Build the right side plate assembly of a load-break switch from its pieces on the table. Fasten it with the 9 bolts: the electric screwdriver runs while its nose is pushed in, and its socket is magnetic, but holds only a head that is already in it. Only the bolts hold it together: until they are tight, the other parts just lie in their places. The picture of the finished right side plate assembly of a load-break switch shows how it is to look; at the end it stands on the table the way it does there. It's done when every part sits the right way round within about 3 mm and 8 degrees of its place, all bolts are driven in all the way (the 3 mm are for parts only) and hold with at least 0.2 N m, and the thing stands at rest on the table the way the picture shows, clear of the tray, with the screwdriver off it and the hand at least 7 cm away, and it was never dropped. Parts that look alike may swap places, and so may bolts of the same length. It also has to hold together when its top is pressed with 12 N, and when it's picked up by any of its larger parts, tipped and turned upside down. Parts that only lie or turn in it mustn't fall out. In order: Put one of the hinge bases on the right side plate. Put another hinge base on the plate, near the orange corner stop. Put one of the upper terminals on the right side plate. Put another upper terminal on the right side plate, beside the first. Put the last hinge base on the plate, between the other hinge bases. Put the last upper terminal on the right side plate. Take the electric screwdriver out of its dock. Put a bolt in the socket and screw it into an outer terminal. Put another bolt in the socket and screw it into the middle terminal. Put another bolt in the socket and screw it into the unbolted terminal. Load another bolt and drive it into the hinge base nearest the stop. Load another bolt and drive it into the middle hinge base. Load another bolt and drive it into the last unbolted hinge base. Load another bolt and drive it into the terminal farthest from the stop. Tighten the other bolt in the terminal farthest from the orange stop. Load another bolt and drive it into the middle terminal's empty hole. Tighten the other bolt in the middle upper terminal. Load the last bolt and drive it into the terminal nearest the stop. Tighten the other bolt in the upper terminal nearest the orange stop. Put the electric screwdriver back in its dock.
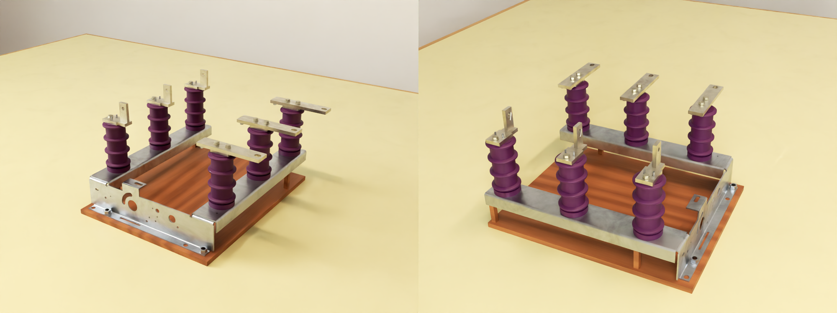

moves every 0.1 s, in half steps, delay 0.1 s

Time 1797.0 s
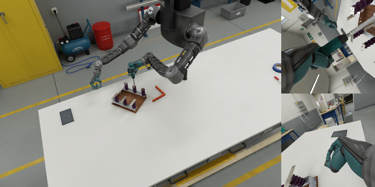C546 R384803564547558434415510448000t518539606i520550607m507544570r490541562e453756662 L455760556472505404596498472000t536437603i520464571m506466569r490468564e534735519

L505500497
Lr500491490
Li501492486
hold
Lm499488489
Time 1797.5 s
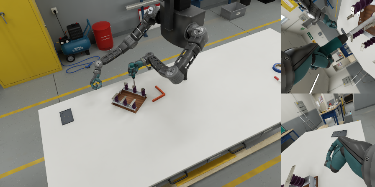C546 R384803564547558434415510448000t518539606i520550607m507544570r490541562e453756662 L456760555472506404596499472000t536437603i520464571m506466570r491468564e534736518

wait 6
Lm500488489
hold
hold
Lr499491490
hold
Lm500487490
hold
hold
hold
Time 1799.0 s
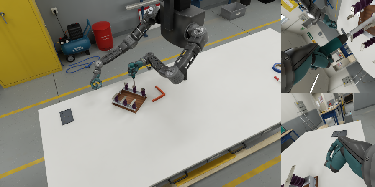C546 R384803564547558434415510448000t518539606i520550607m507544570r490541562e453756662 L456760555472506404596499472000t536437603i520464571m505465571r491468564e534736518

hold
Lm500489488
hold
Li502492486
hold
Lm500489487
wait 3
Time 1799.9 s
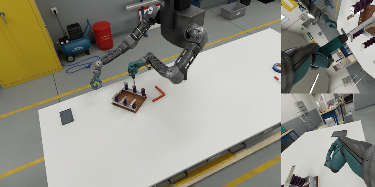C546 R384803564547558434415510448000t518539606i520550607m507544570r490541562e453756662 L456760555472506404596499472000t536437603i520464571m505466571r491468563e534736518

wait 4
Li501492486
hold
hold
Lm501489487
hold
hold
hold
L499498502
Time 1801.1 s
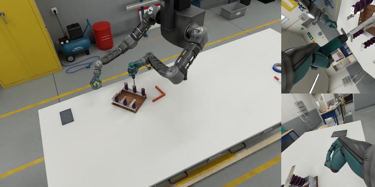C546 R384803564547558434415510448000t518539606i520550607m507544570r490541562e453756662 L456760555472506404596499472000t536437603i520464571m506466571r491468563e534736518

L497498505m500489486
L497498505
L497498505
L499498502500500500500
L499500502
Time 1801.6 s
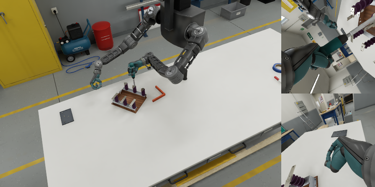C546 R384803564547558434415510448000t518539606i520550607m507544570r490541562e453756662 L456760556472505404596498472000t536437603i520464571m506467569r491468563e534736519

Lm500488488
hold
L500500500
Lm500488489
hold
Lr499490491
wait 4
Lm499488489
hold
hold
hold
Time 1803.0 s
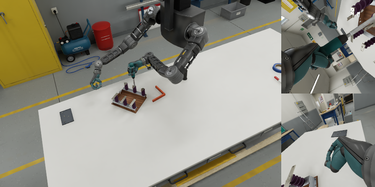C546 R384803564547558434415510448000t518539606i520550607m507544570r490541562e453756662 L456760556472505404596498472000t536437603i520464571m505466570r491468564e534736519

Lr499491490
Li502492486
hold
Lm500487490
hold
hold
Lm501488489
Lm501489488r500491490
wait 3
Li502492485m500489487
hold
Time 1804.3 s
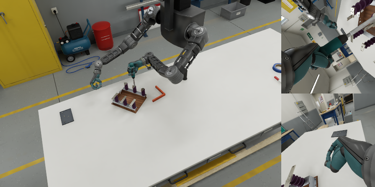C546 R384803564547558434415510448000t518539606i520550607m507544570r490541562e453756662 L456760556472505404596497472000t536437603i520464571m506465571r491468564e534736519

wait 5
Li501492486
Lr499491491
hold
L502502500
L501504498m500489487
L501506498
L501506498
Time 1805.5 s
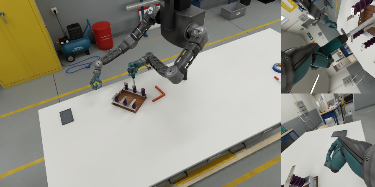C546 R384803564547558434415510448000t518539606i520550607m507544570r490541562e453756662 L456760556472505404596498472000t536437603i520464571m506466571r491468563e534736519

hold
L500506500
L500506500
L500506500
L502506500m500489486
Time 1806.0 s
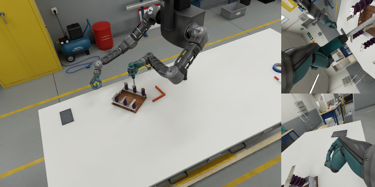C546 R384803564547558434415510448000t518539606i520550607m507544570r490541562e453756662 L456761556472506404596498472000t536437603i520464571m505466571r491468563e534736518

L502506500
hold
L500506500
Lm500488488
L502508500
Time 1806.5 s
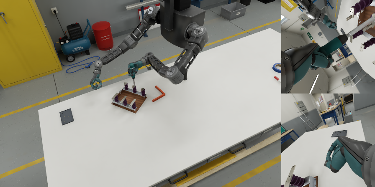C546 R384803564547558434415510448000t518539606i520550607m507544570r490541562e453756662 L456761555472506404596498472000t536437603i520464571m505467569r491468564e534736518

hold
hold
Lm500488489
hold
hold
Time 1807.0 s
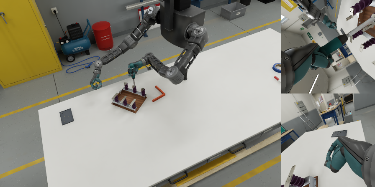C546 R384803564547558434415510448000t518539606i520550607m507544570r490541562e453756662 L456762555472507404596498472000t536437603i520464571m505466569r491468564e535736518

L500506500
hold
hold
L502508501
hold
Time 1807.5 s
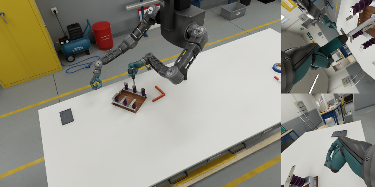C546 R384803564547558434415510448000t518539606i520550607m507544570r490541562e453756662 L456762555472507404596498472000t536437603i520464571m505466569r491468564e535736518

hold
Lm500487489
hold
Lm500487490
Li502492485
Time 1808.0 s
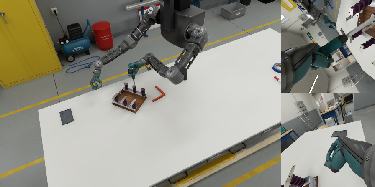C546 R384803564547558434415510448000t518539606i520550607m507544570r490541562e453756662 L456762555472507404596498472000t536437603i520464571m505466570r491468564e535737518

hold
hold
L500506500
Lm500489488
hold
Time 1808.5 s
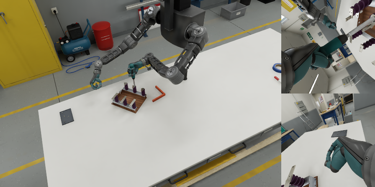C546 R384803564547558434415510448000t518539606i520550607m507544570r490541562e453756662 L456762555472506404596498472000t536437603i520464571m505465571r491468564e535737518

L502506501r499491490
Lm500489487
hold
L502508500
hold
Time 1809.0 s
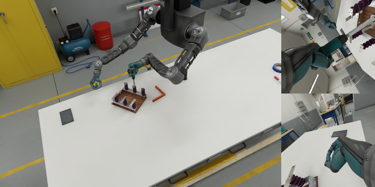C546 R384803564547558434415510448000t518539606i520550607m507544570r490541562e453756662 L456762555472507404596498472000t536437603i520464571m505466571r491468563e535737519

Li502492486
hold
hold
hold
hold
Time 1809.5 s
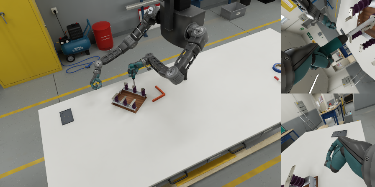C546 R384803564547558434415510448000t518539606i520550607m507544570r490541562e453756662 L456763555472507404596498472000t536437603i520464571m505466571r491468563e535737518

hold
hold
L500508500
Lr500490491
L502506501
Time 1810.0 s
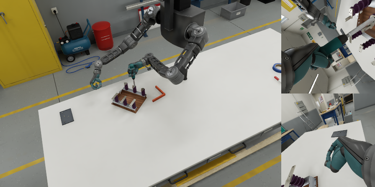C546 R384803564547558434415510448000t518539606i520550607m507544570r490541562e453756662 L456763555473507404596498472000t536437603i520465570m505466570r491468563e535737519

hold
hold
Le725776686
hold
L512508481m501488487r499490492
hold
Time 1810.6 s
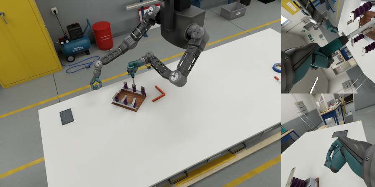C546 R385803563547558433415510448000t518539606i520550607m507544570r490541562e453756661 L453762561467510406594499467000t536437603i520465571m505466570r491468563e544754526

L520508446
Li501492487
hold
hold
hold
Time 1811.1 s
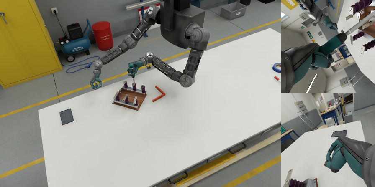C546 R384803564547558434415510448000t518539606i520550607m507544570r490541562e453756662 L455763557472511404596501472000t536437603i520464571m506466570r491468565e562772543

hold
L502502485
Le521512518
L502504485i500492486m499488488r499491489
L503506489
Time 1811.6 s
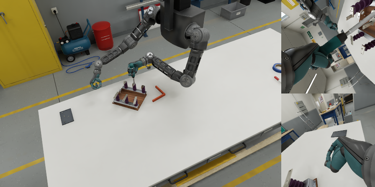C546 R384803564547558434415510448000t518539606i520550607m507544570r490541562e453756662 L455763557473511404596501472000t536437603i520464571m506466570r491468565e564773546

L501506485
hold
L503504487
L503500489
L503496489m499488489
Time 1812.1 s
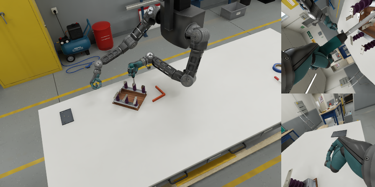C546 R384803565547558434415510448000t518539606i520550607m507544570r490541562e453756662 L455763557473511405596501473000t536437603i519464571m506466569r491468564e565774547

L504494491i501492486
L504494491
L503494489487498497500
L502494491489496499500
L502494493491494498500r499491489
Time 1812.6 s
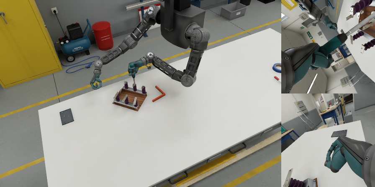C546 R384803564547558434415510448000t518539606i520550607m507544570r490541562e453756662 L456762557473509404596500473000t536437603i520464571m505466569r491468564e565774547

L502492493
L500492492m500488490
hold
L499490494
L499490494
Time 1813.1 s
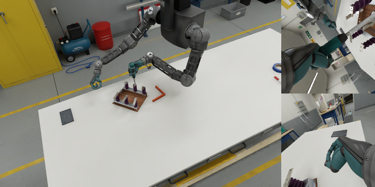C546 R384803564547558434415510448000t518539606i520550607m507544570r490541562e453756662 L457762557476507403597498476000t536437603i520464571m505466570r491468564e564774548

L498490492m500488489
hold
L499492494
hold
hold
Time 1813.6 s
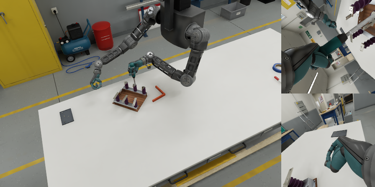C546 R384803564547558434415510448000t518539606i520550607m507544570r490541562e453756662 L457761557476507403597498476000t536437603i520464571m506465571r491468564e564774548

Lm500489488
hold
hold
hold
Lm499489488
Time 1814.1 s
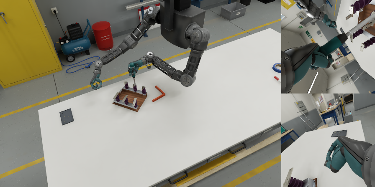C546 R384803564547558434415510448000t518539606i520550607m507544570r490541562e453756662 L457761557476507403597498476000t536437603i520464571m506465570r491468564e564774548

hold
hold
L498496492
hold
Li502492486
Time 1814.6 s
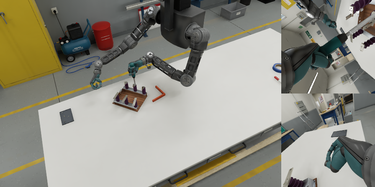C546 R384803564547558434415510448000t518539606i520550607m507544570r490541562e453756662 L457761557476507403597498476000t536437603i520464571m505466570r491468564e564774548

L499492494
hold
L499490494
L499488494m500489487
hold
L499490494
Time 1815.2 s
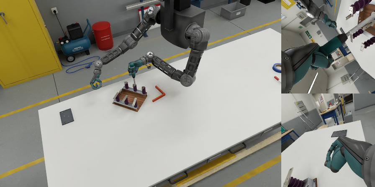C546 R384803564547558434415510448000t518539606i520550607m507544570r490541562e453756662 L457760557476507403597498476000t536437603i520464571m505466570r491469564e564774548

Li501492486
hold
Lm500488489
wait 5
Lm500488490
hold
hold
L499496494
Lm499488490
L499494494
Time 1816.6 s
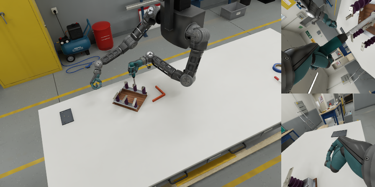C546 R384803564547558434415510448000t518539606i520550607m507544570r490541562e453756662 L457760557476506403597498476000t536437603i520464571m506466570r491468564e564774548

L499492494
L499490494
L499488494i500492485
hold
L499490496
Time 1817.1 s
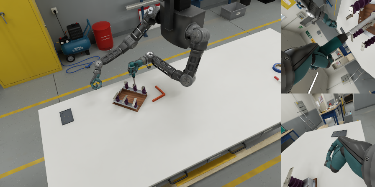C546 R384804564547558434415510448000t518539606i520550607m507544570r490541562e453756662 L457760556476506403597498476000t536437603i520464571m505465570r491469564e563774548

Lr499490490
hold
Li501492485m500489488
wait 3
L499496496
hold
hold
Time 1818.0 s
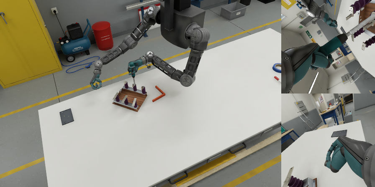C546 R384803564547558434415510448000t518539606i520550607m507544570r490541562e453756662 L457759556476506403597498476000t536437603i519464570m505466570r491468564e563774548

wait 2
L501498494
Li502492486
hold
L499496496
L499494496
L499492496
Lm500489487
L499494496
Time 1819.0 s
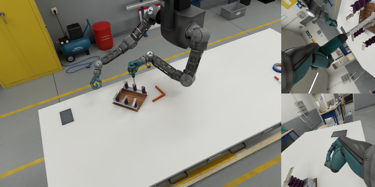C546 R384803564547558434415510448000t518539606i520550607m507544570r490541562e453756662 L457758556476506403597498476000t536437603i520464571m505466570r491468564e563774547

L499494496
Li501492486
hold
Lm500488489
L500498502500500500500
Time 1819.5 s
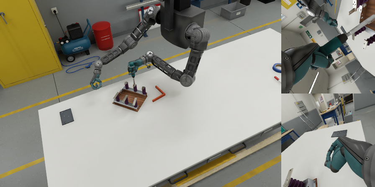C546 R384803564547558434415510448000t518539606i520550607m507544570r490541562e453756662 L457758555476505403597498476000t536437603i520464571m506466569r491468564e563774547

L500498500
hold
hold
Lm500488490
hold
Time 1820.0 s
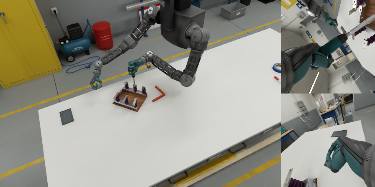C546 R384803564547558434415510448000t518539606i520550607m507544570r490541562e453756662 L457757556476505403597498476000t536437603i520464571m506466569r491468564e563774547

hold
hold
L500500498500500500500m500488490
L499498496498500499500
L501494494494500499500
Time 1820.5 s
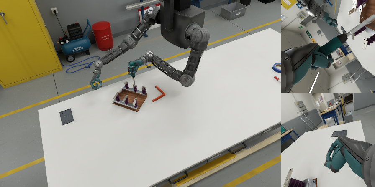C546 R384803564547558434415510448000t518539606i520550607m507544570r490541562e453756662 L457758555476505403597498476000t536437603i520464571m506466569r491468564e563774547

L502488491494500499500
L501480494494500499500
L501474496496500499500
L500468498i501492485
L500468498
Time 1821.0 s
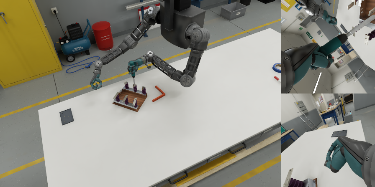C546 R384803564547558434415510448000t518539606i520550607m507544570r490541562e453756662 L457754554476499403597495476000t536437603i520464571m506465570r491468564e563773545

L500474498
L500484500
Lm499489488
L500498500
hold
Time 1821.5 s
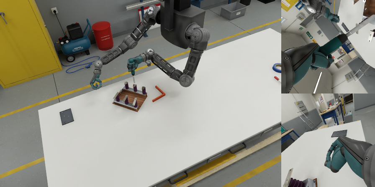C546 R384803564547558434415510448000t518539606i520550607m507544570r490541562e453756662 L457748554476499403597495476000t536437603i520464571m505466570r491468564e561772545

hold
hold
hold
Lm500489488
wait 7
Lm501489488
hold
hold
Lr499490491
hold
Lm500489487
hold
hold
hold
hold
Lm499488489
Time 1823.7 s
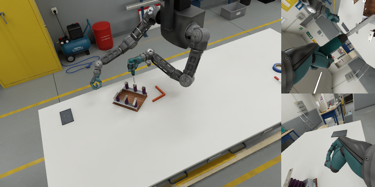C546 R384803564547558434415510448000t518539606i520550607m507544570r490541562e453756662 L457748554476499403597495476000t536437603i520464571m505466569r491468564e561772545

hold
Lr499491490
hold
hold
hold
Lm500488490
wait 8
Lm500487490
hold
hold
Lm500488489
hold
hold
hold
hold
hold
Lm500489488
hold
hold
hold
hold
Lr500491490
hold
hold
hold
Lm500489488
hold
hold
hold
hold
Lr499490490
hold
hold
Lm500489487
hold
hold
hold
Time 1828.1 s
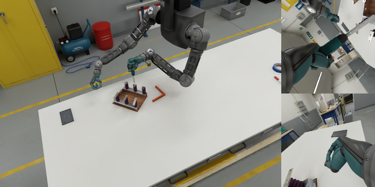C546 R384803564547558434415510448000t518539606i520550607m507544570r490541562e453756662 L457748554476499403597495476000t536437603i520464571m506466570r491468564e561772545

hold
Lm499488489
hold
hold
hold
Lm500488490r498490491
hold
hold
Lm500488490r499491490
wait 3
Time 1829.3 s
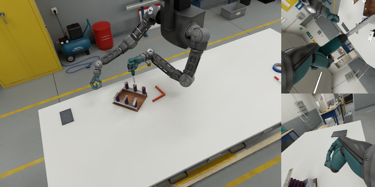C546 R384803564547558434415510448000t518539606i520550607m507544570r490541562e453756662 L457748554476499403597495476000t536437603i520464571m505466570r490468564e561772545

hold
hold
Lr500491490
hold
hold
hold
Lm500489488
hold
hold
hold
hold
Li502492486
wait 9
Lm500489487
Li501492485
Lr499490491
hold
